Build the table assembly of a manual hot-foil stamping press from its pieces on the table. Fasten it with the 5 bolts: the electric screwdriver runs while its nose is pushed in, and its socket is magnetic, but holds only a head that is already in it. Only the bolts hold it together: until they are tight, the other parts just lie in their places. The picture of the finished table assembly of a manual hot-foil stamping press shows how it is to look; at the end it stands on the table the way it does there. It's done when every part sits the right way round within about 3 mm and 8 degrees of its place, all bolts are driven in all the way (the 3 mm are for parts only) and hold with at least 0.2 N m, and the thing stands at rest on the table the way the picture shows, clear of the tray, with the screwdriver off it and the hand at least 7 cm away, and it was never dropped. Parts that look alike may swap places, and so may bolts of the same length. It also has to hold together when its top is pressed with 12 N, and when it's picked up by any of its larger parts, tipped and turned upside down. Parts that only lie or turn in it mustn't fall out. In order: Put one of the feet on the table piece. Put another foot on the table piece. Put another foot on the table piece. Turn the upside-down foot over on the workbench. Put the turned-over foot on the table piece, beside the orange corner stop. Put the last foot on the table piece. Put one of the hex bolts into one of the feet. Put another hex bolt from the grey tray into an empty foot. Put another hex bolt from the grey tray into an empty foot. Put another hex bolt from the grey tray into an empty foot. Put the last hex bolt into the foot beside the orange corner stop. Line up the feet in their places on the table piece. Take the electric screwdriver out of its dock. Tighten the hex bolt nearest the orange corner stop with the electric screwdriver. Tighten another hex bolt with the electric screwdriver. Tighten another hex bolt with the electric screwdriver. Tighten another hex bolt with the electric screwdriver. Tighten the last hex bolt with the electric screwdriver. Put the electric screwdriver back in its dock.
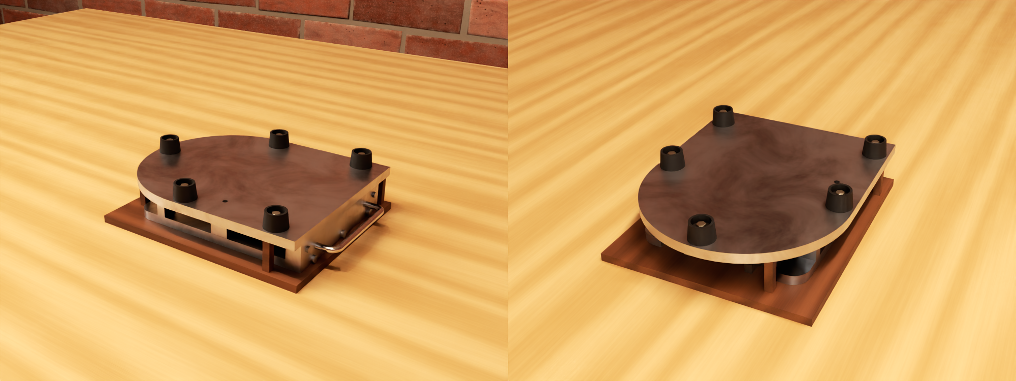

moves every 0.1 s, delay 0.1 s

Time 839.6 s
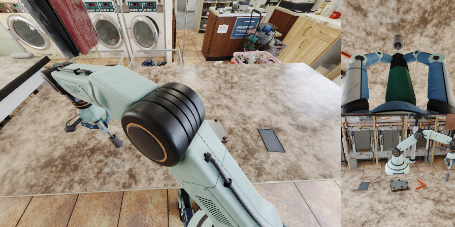C551 R424611322499600497434502575028t500478632i520509633m481512631e498538279

R500504500
R500504500
R500504500
R501504500
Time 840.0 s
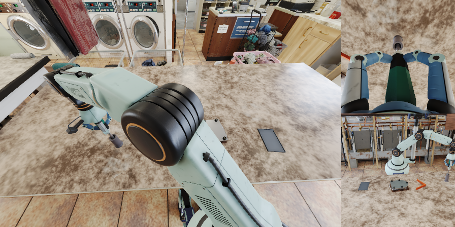C551 R424614322499600496434502575028t500478632i520509633m481512631e498539279

R501503500
R500503500
R500505500
R500505500
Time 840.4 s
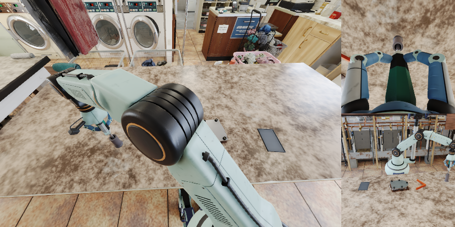C551 R424616322499600496434502575028t500478632i520509633m481512631e498539280

R500504500
R500504500
R500505500
R500504500
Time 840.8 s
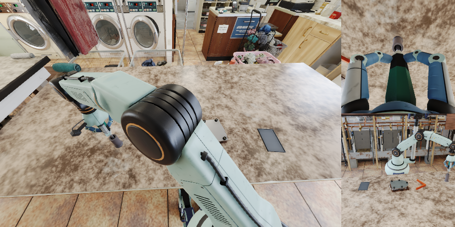C551 R424619323499600496434502575028t500478632i520509633m481512631e498540280

R500504500
R500504500
R501505500
R501505500
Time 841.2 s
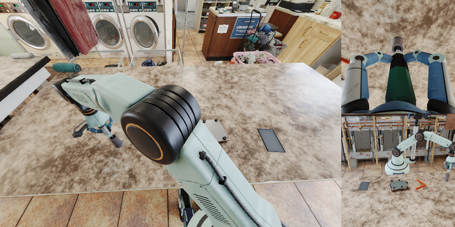C551 R424621323499600497434502575028t500478632i520509633m481512631e497540280

R500504500
R500504500
R500504500
R501505500
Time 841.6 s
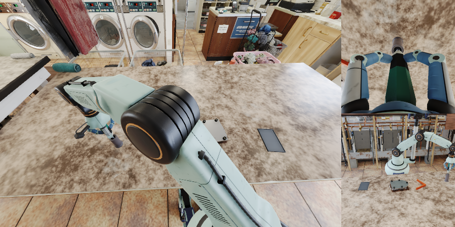C551 R424624323499600496434502575028t500478632i520509633m481512631e497541280

R501505499
R501505499
R500504500
R500504501
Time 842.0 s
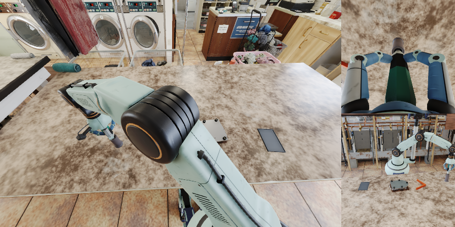C551 R424626322499600496434502575028t500478632i520509633m481512631e497541281

R500504500
R500504500
R500503500
R500502500
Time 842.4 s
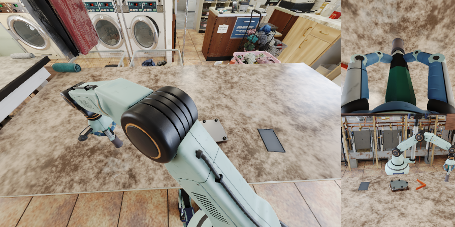C551 R424629322499600496434502575028t500478632i520509633m481512631e496542281

R500501500
R500501500
R500501500
R500502500m524489480
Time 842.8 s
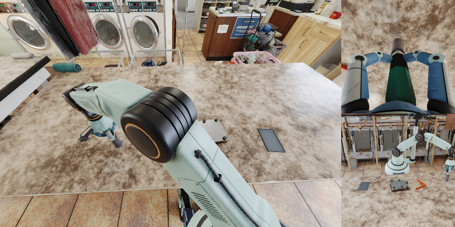C551 R424629322499600496434502575028t500478632i520509633m481512631e496542281

R500499500
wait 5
Rt500516488i475488481m522489482
Rt500508495i487494493m511495493
Rt500499500i500500501m500500501
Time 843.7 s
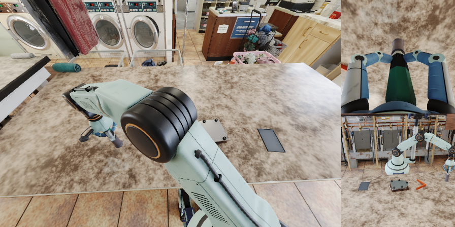C551 R424630322499600496434502575028t500478632i520509633m481512632e496542281

R500500500t500497500i502501500m498501500
R500500500t500495500i504502500m496503500
Rt500489501i511507502m489507504
Rt500486509i521514514m481511514
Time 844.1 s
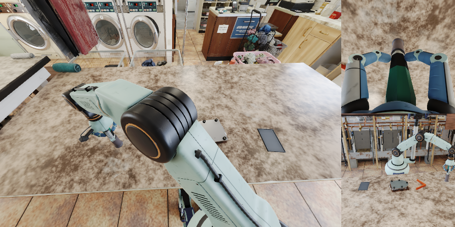C551 R424629322499600497434502575040t500472633i525512634m477514633e496542281

Rt500482514i516511513m486507512
Rt500488511i509507508m490505509
hold
Ri499500500
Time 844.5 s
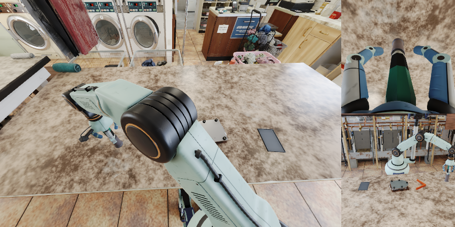C551 R424629322499600497434502575076t500455647i541523646m461523646e496542281

Ri499500500
hold
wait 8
R500498500
R500494500
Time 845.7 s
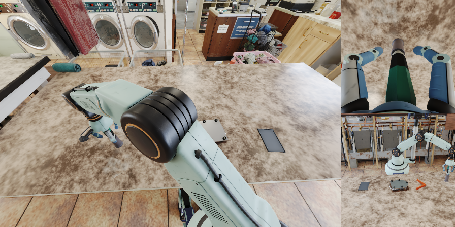C551 R424629322499600496434502575076t500454646i540523646m460523647e496542281

R500487500
R500478500
R500469500
R500461500
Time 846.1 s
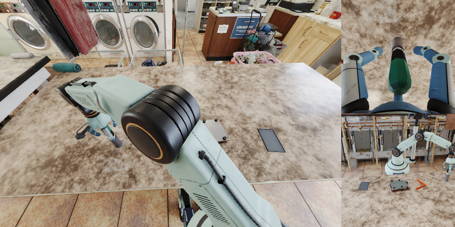C551 R424620322499600497434502575076t500454646i540523646m460523647e498539280

R499457500
R499459500
R499466500
R500473500
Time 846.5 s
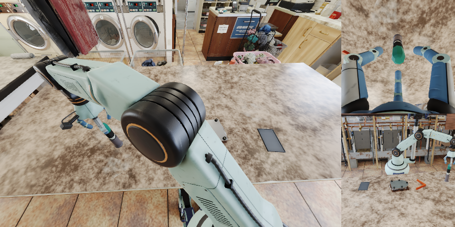C551 R423603323499600497434502575076t500454646i540523647m460523647e498537278

R500481500
R500487500
R500492500
R500495500
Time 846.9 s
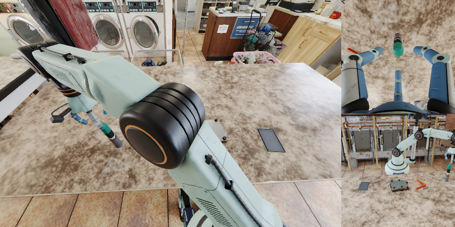C551 R423596323499600497434502575076t500454646i540523647m460523647e498537278

hold
hold
hold
hold
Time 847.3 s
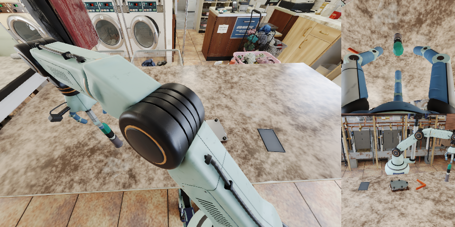C551 R423596323499600497434502575076t500454646i540523647m460523647e498538278

hold
hold
hold
hold
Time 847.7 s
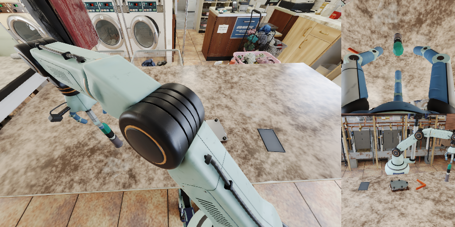C551 R423596323499600497434502575076t500454646i540523647m460523647e498538278

hold
hold
hold
hold
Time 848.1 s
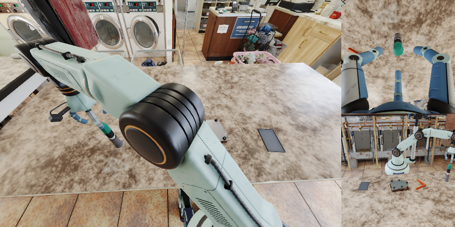C551 R423596323499600497434502575076t500454646i540523647m460523647e498538278

done
